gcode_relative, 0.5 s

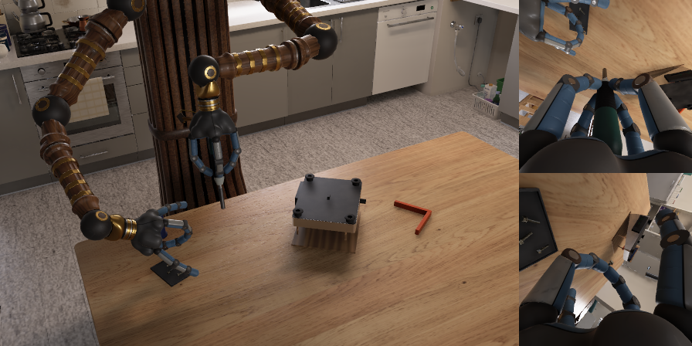R 641 -293 883, -3 87 -49, 46 45 77, 0, tips 0 -7 163, 116 0 177, 0 8 163, -115 0 177. L 646 -181 1090, 15 -1 -99, -96 23 -15, 26, tips 0 22 178, 23 0 178, 0 -23 179, -22 -1 178. Base. Camera 1850 -609 1832, -78 36 -51, 44 90 -4

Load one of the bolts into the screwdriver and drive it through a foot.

T1 G91 G1 X6.4 Y14.5 Z16.2 A9.4 B16.4 C-6.5 S0.0
T2 G91 G1 X0.3 Y0.0 Z-0.1 A0.0 B0.0 C0.0 S10.8
